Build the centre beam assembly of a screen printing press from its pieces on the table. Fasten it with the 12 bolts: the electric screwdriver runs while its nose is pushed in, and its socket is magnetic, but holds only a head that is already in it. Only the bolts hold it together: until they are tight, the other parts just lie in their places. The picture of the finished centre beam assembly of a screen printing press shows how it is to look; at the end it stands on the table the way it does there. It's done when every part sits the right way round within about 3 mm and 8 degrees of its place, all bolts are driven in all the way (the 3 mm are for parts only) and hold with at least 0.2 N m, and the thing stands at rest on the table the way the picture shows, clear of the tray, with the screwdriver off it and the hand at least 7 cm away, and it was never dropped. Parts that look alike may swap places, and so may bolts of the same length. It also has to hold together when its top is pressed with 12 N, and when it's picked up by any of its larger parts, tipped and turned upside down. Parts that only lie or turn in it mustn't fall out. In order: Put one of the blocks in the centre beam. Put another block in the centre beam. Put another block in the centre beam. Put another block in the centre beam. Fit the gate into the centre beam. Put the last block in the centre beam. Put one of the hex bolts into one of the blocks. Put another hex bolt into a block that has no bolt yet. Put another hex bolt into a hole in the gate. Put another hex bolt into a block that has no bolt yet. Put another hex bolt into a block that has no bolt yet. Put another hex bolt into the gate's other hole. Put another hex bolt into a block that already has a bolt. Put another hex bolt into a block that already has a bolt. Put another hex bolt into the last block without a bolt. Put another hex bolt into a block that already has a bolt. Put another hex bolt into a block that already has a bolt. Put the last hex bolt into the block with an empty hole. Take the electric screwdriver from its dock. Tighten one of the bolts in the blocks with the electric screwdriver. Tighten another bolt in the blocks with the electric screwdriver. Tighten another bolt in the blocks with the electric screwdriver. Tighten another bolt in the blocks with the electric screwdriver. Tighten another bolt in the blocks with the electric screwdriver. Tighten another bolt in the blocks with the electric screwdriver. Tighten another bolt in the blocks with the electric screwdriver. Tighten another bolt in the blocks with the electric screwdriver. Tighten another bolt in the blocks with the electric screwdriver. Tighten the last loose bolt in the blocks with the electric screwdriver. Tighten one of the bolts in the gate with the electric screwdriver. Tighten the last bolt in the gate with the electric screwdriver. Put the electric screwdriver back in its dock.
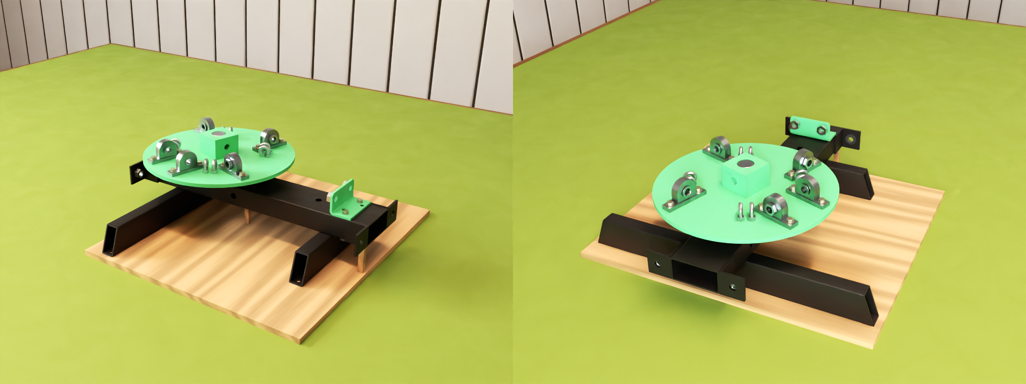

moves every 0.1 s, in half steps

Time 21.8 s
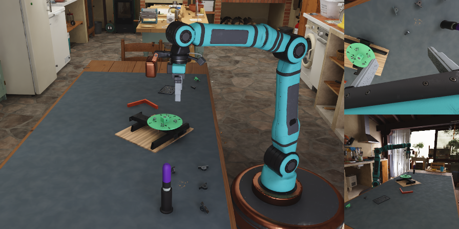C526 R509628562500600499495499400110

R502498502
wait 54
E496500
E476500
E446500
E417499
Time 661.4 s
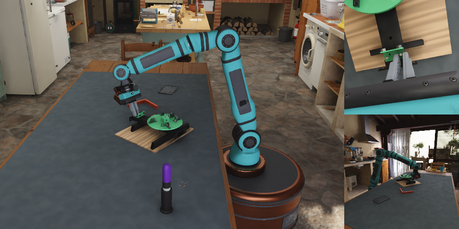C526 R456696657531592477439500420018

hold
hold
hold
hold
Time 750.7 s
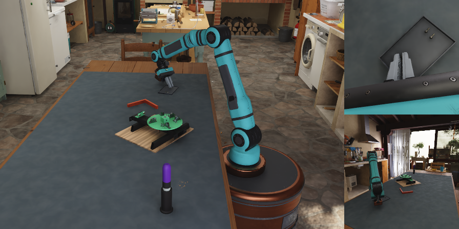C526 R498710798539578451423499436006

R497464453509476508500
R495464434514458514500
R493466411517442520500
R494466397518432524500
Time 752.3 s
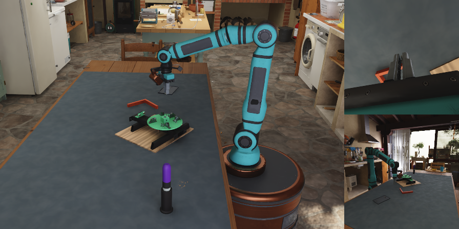C526 R492692724501600501556500417006

R489480364475428525500
R488482363473428522500
R487482362471426519500
R488482362469426519500
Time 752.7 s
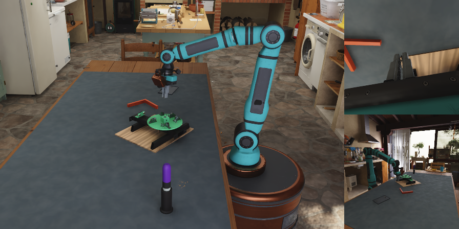C526 R490689701491599486585500447006

R490482363466426514500
R491484363463424511500
R491484365462424507500
R491486367461422503500
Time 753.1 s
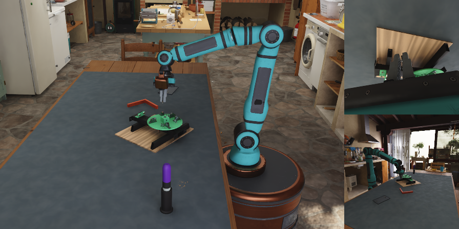C526 R489688682494594468598500482006

R491486372461424499500
R489490376462424497500
R492492390464430493500
R493494408469438491500
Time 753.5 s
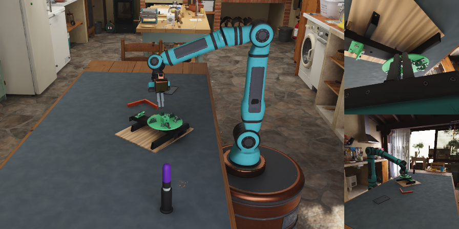C526 R487686660515585450596500529006

R497502431477456492500
R497510453485472495500
R501512472
hold
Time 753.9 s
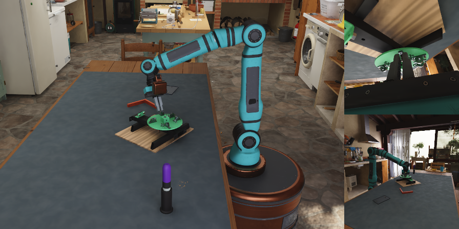C526 R487688652526581447590500544006

R503504495
R501500498
hold
hold
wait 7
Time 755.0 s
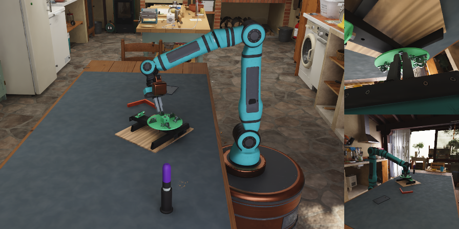C526 R487688652526580447590500544006

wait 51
R503500499
R503504499498500499500
R503506499
hold
R502504501498500499500
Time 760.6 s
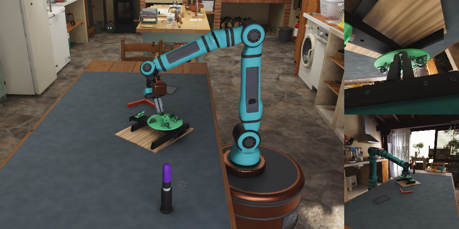C526 R487689652527580446590500544006

hold
R502502501
hold
hold
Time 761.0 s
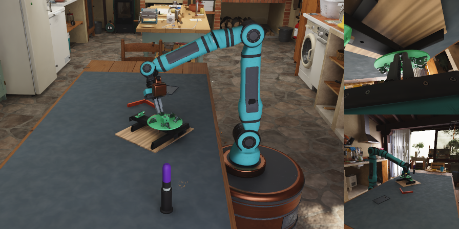C526 R487690652527579446590500544006

R503500499
hold
R503502499
hold
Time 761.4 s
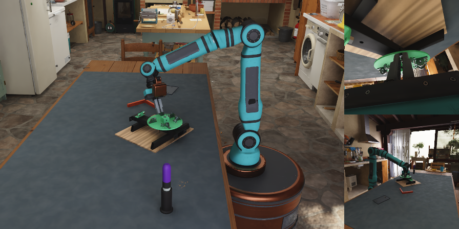C526 R487690652527579446590500544006

hold
hold
hold
hold
